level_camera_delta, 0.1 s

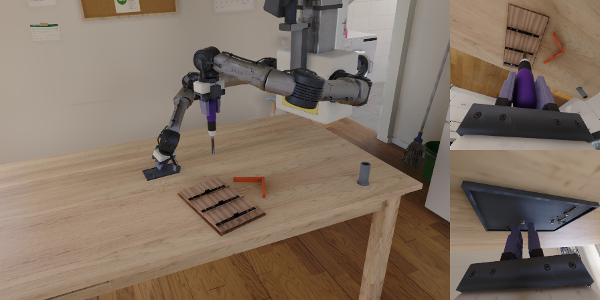R -325 736 1410, -38 87 32, -64 0 -77, 13. L -68 394 1151, -1 100 0, 80 1 61, 34. Base. Camera 763, -2 43 90, 100 4 0

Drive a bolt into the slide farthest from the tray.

R500504500500500500497 L500499500500500500467
